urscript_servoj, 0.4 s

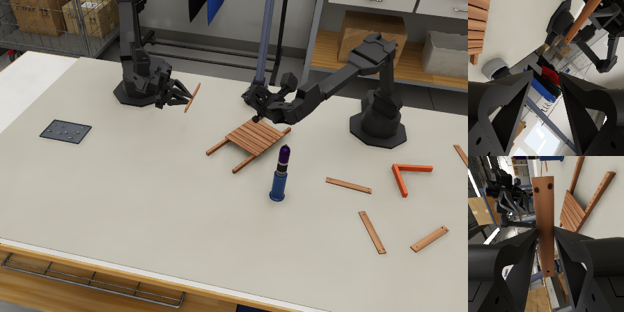R joints 20 -6 142 95 66 -43, 286 -191 170, 2 97 -24, -3 -23 -97, 20. L joints 43 29 78 72 85 20, 285 1 206, -65 -69 -31, 27 -60 75, 34. Camera 1261 138 887, -72 -12 -69, -21 98 4
servoj([0.3493, -0.1101, 2.4770, 1.6663, 1.1435, -0.7452]) # right
rq_move(180) # right
servoj([0.7421, 0.5127, 1.3647, 1.2614, 1.4887, 0.3551]) # left
rq_move(126) # left

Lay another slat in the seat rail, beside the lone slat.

servoj([0.5778, 0.1252, 2.3429, 1.9947, 1.1686, -0.9553]) # right
rq_move(197) # right
servoj([0.7350, 0.4305, 1.6110, 1.4754, 1.3527, -0.0043]) # left
